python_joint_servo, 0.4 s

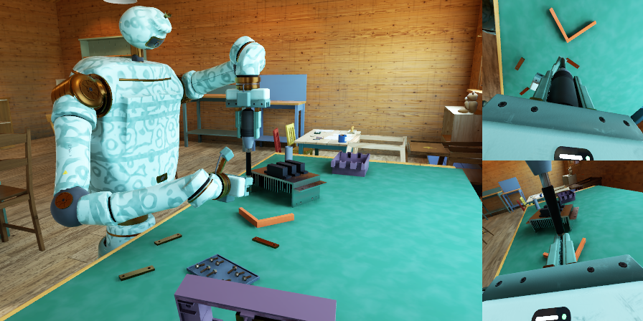R joints 33 34 -31 100 125 -62 -51, 499 -67 158, 17 97 -17, 99 -17 0, 4. L joints 115 -1 -92 71 142 -114 24, 501 -58 292, 0 0 -100, 100 8 0, 37. Torso joints 279. Base. Camera 880 -937 445, -40 88 -23, 91 41 -1
right.servo_j([0.569, 0.587, -0.537, 1.739, 2.182, -1.078, -0.888])
right.gripper.move(0.004)
left.servo_j([2.005, -0.018, -1.600, 1.232, 2.483, -1.987, 0.412])
left.gripper.move(0.037)
torso.move(0.279)
base.move(0.000, 0.000, 0.000)

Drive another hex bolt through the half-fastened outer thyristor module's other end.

right.servo_j([0.567, 0.587, -0.532, 1.740, 2.190, -1.078, -0.892])
right.gripper.move(0.000)
left.servo_j([2.027, -0.021, -1.637, 1.230, 2.501, -1.954, 0.543])
left.gripper.move(0.027)
